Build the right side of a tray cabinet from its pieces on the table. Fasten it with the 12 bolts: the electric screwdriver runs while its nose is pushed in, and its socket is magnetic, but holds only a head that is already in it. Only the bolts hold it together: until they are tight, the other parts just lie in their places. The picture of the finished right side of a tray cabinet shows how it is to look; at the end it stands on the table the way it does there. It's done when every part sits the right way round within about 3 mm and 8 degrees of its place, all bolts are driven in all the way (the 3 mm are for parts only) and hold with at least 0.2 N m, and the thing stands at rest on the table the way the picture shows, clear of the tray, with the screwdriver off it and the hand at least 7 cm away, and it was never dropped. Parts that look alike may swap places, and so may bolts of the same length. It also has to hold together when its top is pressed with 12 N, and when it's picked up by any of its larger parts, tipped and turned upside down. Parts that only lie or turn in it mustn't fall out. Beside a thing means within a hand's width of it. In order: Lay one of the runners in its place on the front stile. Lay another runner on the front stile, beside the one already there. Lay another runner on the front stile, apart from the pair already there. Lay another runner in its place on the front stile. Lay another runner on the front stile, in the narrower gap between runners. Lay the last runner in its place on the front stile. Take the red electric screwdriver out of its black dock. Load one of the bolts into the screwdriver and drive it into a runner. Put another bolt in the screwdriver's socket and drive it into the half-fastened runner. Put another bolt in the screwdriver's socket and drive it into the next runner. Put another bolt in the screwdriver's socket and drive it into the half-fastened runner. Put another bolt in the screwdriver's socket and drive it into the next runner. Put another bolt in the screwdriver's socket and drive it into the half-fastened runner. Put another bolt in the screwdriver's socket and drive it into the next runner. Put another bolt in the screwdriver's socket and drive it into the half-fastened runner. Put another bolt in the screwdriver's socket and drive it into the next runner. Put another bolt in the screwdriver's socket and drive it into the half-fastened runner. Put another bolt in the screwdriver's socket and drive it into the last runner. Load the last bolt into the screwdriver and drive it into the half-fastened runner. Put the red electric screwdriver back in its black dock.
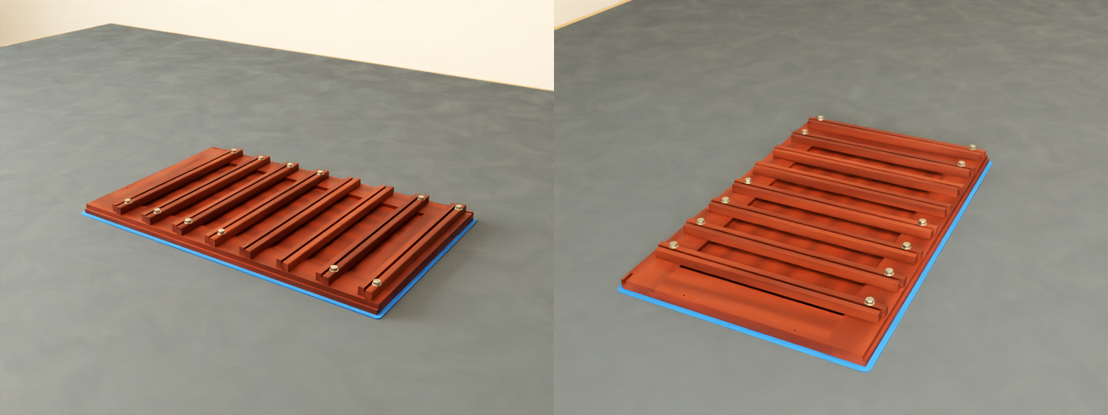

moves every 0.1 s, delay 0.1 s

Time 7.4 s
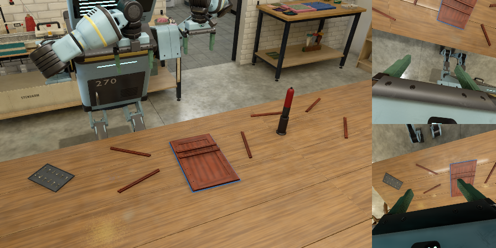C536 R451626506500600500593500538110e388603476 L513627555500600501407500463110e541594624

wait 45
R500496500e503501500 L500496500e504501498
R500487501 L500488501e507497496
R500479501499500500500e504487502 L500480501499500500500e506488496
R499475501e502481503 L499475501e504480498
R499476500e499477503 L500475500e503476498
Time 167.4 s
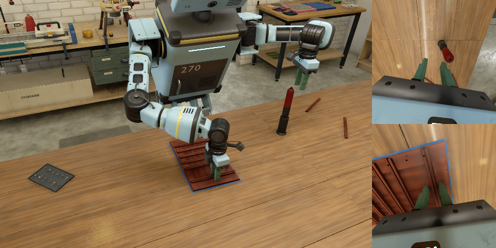C536 R528714455500600501532501405025e455649479 L618652520500600500489500599032e654616583

R493480498 L540527511500532500500
R484480497 L541529511500533500500
R475479495 L541530510500534500500e501506527
R465478493 L541530511500534500500
R459478491 L541530512500533499500
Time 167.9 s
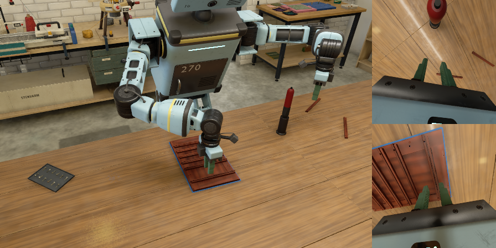C536 R519702453500600501532500405025e448644478 L640667525500600500548500588032e656622598

R454481491 L540531512500534499500
R455478490 L540528510499534500500
R459481491500500500500 L541529510499533500500
R467485493 L541530510500533500500
R478490494 L541530511500534499500
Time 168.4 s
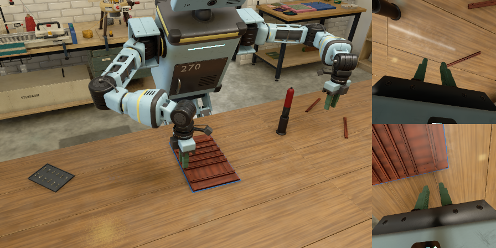C536 R495692449501600501532500405025e427637482 L663684531499600500591501542032e656625607

R487494496 L540529510499534499500
L540529510500533500500
L538527510500532500500
L533524508499528499500
L527519505499523499500
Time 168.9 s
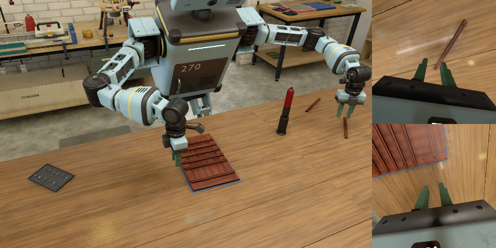C536 R491689448501600501532501405025e422635483 L685700536499600500598501481032e656628606

L518513504500516500500
L510508502500509500500
L505504501500504499500
hold
hold
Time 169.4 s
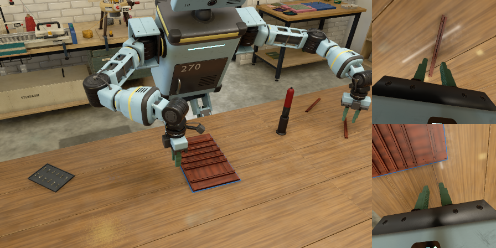C536 R491689448500600501532501405025e422635483 L693705538500600500592500461032e656631603

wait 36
L500501500
L501506500
L501512501
L501517501
L501519501500499500500
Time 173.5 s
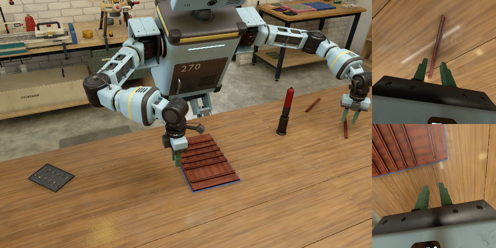C536 R490689448500600501532501405025e422635483 L693707538500600500592500461032e656632602

L501519501
L502516501
L501510501
L500505500
L500502500
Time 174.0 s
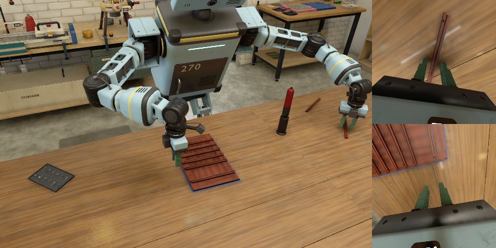C536 R491689448500600501532501405025e422635483 L694716538500600500593500462032e655635600

hold
L500500500500500500468
hold
hold
hold
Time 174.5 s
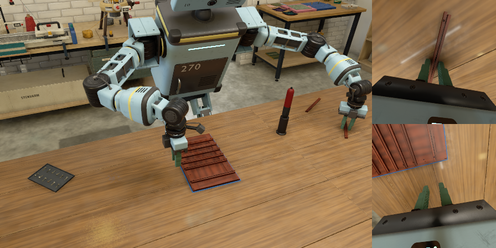C536 R490689448500600501532501405025e422635483 L693717538500600500593500462014e655635600

hold
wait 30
L500497500
L500492500
L500486500
L500480500
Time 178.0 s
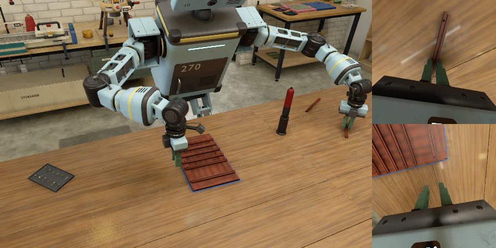C536 R491689448500600501532501405025e422635483 L694715538500600500593500462011e655635601

L500471500
L500463500500501500500
L500457499500503500500
L500454500500503500500
L500450500501503500500
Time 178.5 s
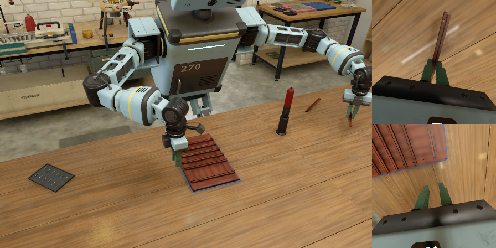C536 R491689448500600501532501405025e422635483 L694698538500600500592500460011e656629605

L500448500501504501500e501485501
L500448499500504501500
L500448500500504500500
L500449500501504500500
L498451499501504500500
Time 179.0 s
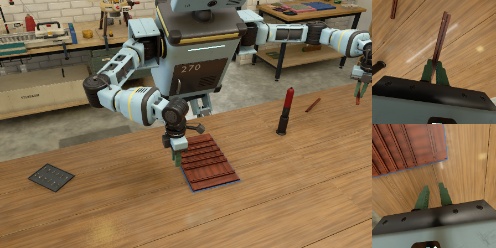C536 R491689448500600501532501405025e422635483 L693669538500600499589500454011e656622606

L491457495500504500500
L483465492500504500500
L473477487500505500500
L464487483500505500500
L458494480501506500500
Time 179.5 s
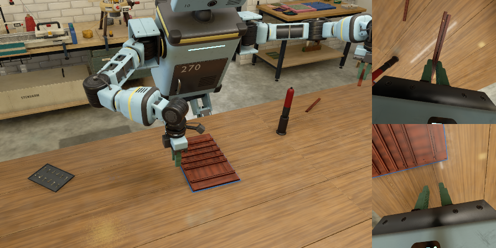C536 R490689448500600501532501405025e422635483 L686648535500600500584500446011e656618602

L454498478501506501500
L452500477500506501500e500497488
L451501477500506501500
L451500476499506501500
L452500477500506501500
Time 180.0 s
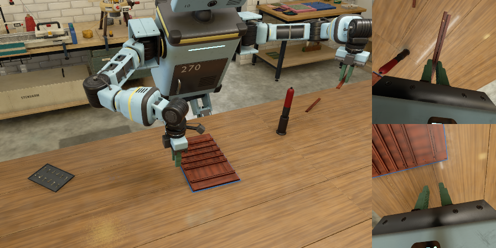C536 R491689448500600501532501405025e422635483 L660646523500600501578500437011e656617596

L453500477500506500500
L452500477500506500500e495496473
Re500501501 L452499477500506501500e494490472
L453499477500506501500
L452501478500506500500e490493468
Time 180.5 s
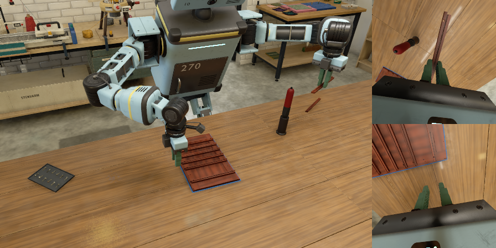C536 R491689447501600501531500405025e422635483 L633646511500600500570500428011e653615581

L452498477499506500500e487485468
Re499501500 L452500477500506501500
L452501476500506501500e482492464
Re499502499 L452500476500506500500
L452498477499506500500e477491464
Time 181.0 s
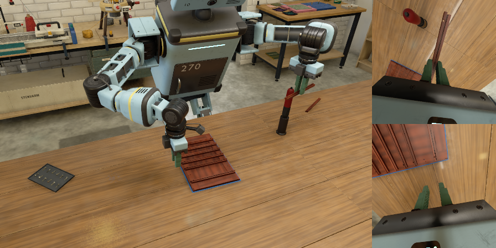C536 R490690448500600501532501405025e422635484 L606647499500600501561501421011e645610562

L452504478500506500500
L453495476499506500500
L453500476500506501500
L453502476500506501500
L454502477500507500500
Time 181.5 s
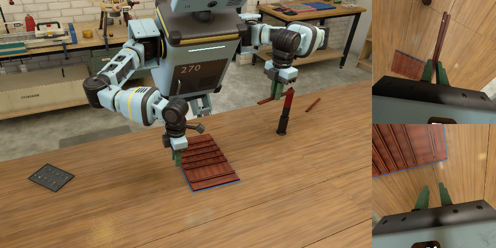C536 R491689448500600501532501405025e422636483 L580646486500600501552501414011e629607542

L457501479499508500500
L466500484499510500500
L475500489500511500500
L486500494500509501500
L494500497499507501500
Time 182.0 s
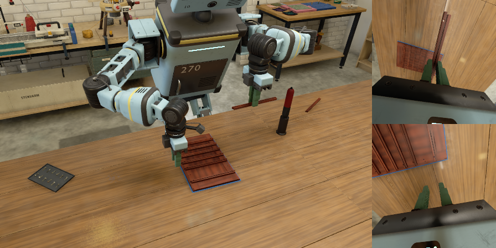C536 R490689448500600501532501405025e422636483 L559646476500600501536501407011e612606530

L498500499499505500500
hold
hold
hold
hold
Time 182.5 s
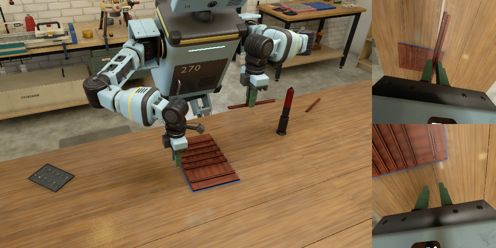C536 R491689448500600501532501405025e422636483 L557646476500600500529500404011e610607529

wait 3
B500499500
B500495500
B500488500
B500482500
B500477500
B500473500
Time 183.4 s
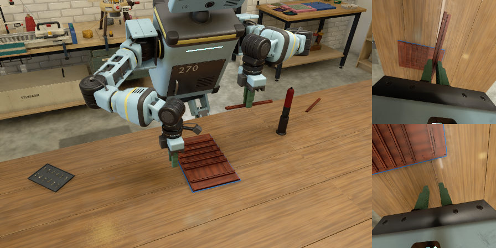C536 R486689446500600501532501405025e417636481 L553646474499600500529500404011e606607527

B500469500
B500467500
B500466500
B501466500
B501468500
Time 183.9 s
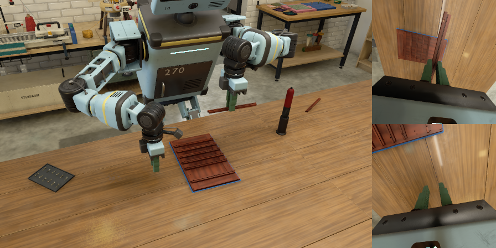C536 R470689440500600501532501405025e401636476 L536646468500600500529500404011e590607521

B500471500
B500475500
B500479500
B500484500
B500491500
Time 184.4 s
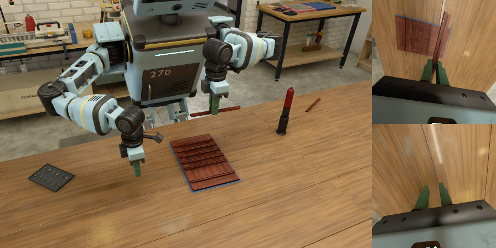C536 R455689435501600501532501405025e387636470 L522646463500600500529500404011e576607516

hold
hold
hold
hold
hold
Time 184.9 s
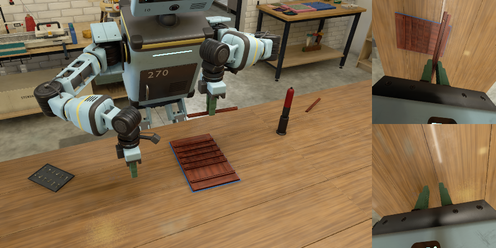C536 R454689434500600501532501405025e385636469 L520646462500600500529500404011e574607515

hold
hold
hold
hold
hold
hold
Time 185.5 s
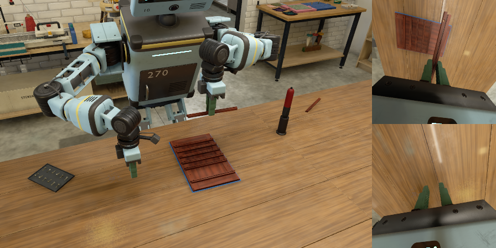C536 R454689434500600501532501405025e385636469 L520646462500600500529500404011e573607515

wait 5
L500502500
L500507500
L501514500
L501523500
L501533500
L500541500
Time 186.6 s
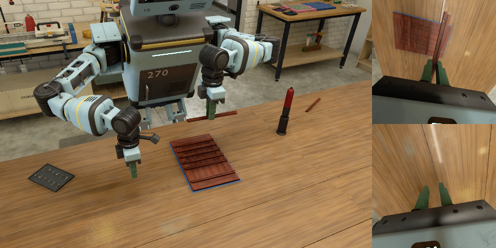C536 R454689434500600501532501405025e385636469 L520652462500600500529500404011e574610515

L500546500
L501547500
L502548500
L502548500
L502548500500499500500
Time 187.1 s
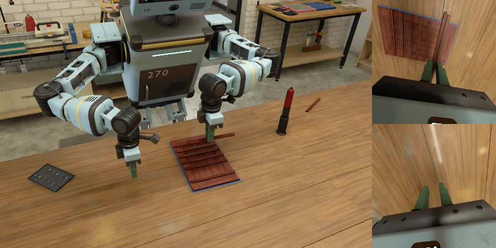C536 R454689434500600501532501405025e385636469 L521677462500600500529501404011e576623515

L501547500
L500545500
L501540500
L501533500
L501526500
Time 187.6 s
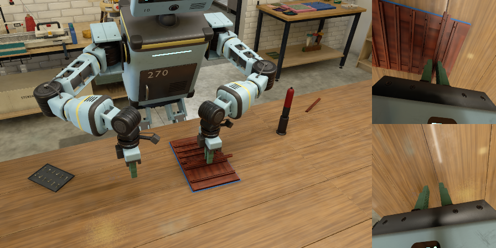C536 R454689434500600501532501405025e385636469 L521703462500600501530501405011e575637516

L500519500
L500511500
L500506501
hold
L500500500
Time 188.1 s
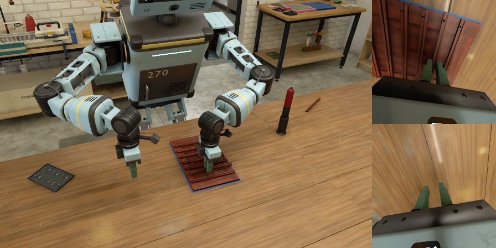C536 R454689434500600501532501405025e385636469 L521712462500600501530501405011e574641516

hold
hold
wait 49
L499502500
L499504499
L499507499
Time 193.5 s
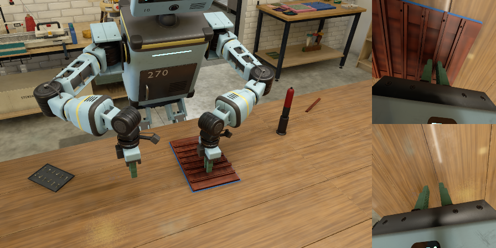C536 R454689434500600501532501405025e385636469 L521713462500600501530501405011e574642516

L500508500
L501507500
L501507500
L501506500
hold
L500505501
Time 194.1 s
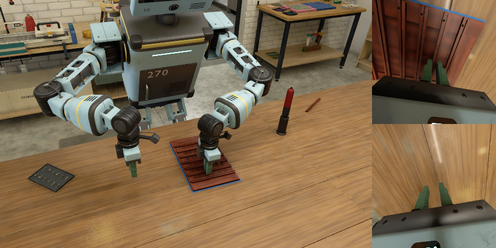C536 R453689434500600501532501405025e385636469 L521714462500600500530500405011e573643516

L501504500
hold
hold
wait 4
Le501507503
hold
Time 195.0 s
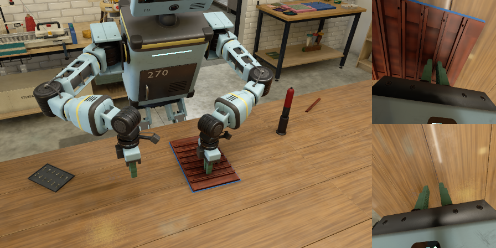C536 R454689434500600501532501405025e385636469 L521714462500600501530501405011e573643516

hold
L500504500
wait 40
L500502500
L500500501
L500501501
L500502500
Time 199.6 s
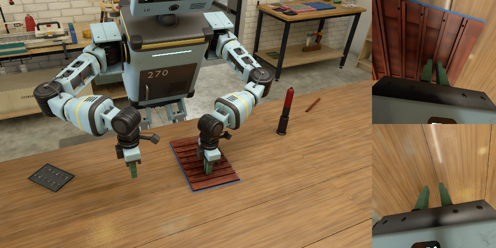C536 R454689434500600501532501405025e385636469 L521714462500600500530500405011e573644516

L500503500
L500504500
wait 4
L501504500500500500500
hold
hold
hold
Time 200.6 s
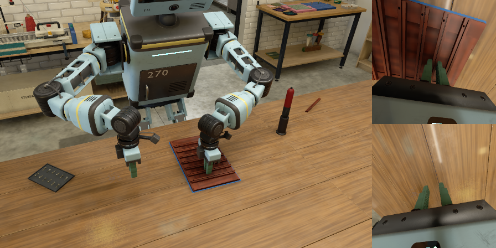C536 R453689434500600501532501405025e385636469 L521715462499600500531500405011e573644517

Le500506502
hold
hold
hold
hold
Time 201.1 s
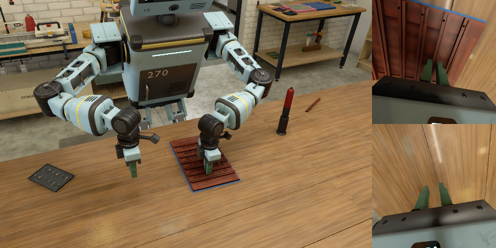C536 R454689434500600501532501405025e385636469 L521715462499600500531500405011e573646517

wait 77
L501504500500500500514
hold
hold
hold
L500500500
L500496500
L499491500
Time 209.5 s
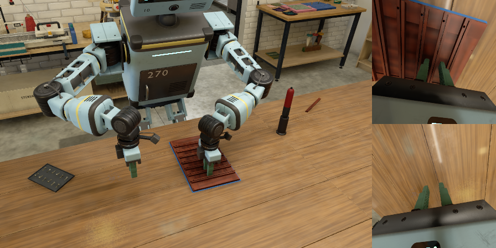C536 R454689434500600501532501405025e385636469 L521715462499600500531500405025e573646517

L500485500
L500479500500500500507
L500470500
L500463500500499500500
L500456500500498500500
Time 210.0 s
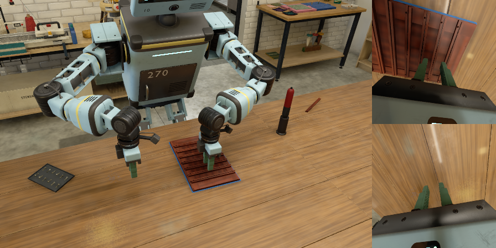C536 R454689434500600501532501405025e385636469 L521705462499600500531500405032e575641517

L500451500500498500500
L500448500500498500500
L500447500501498500500
L499447499501498500500
L500448500500498500500
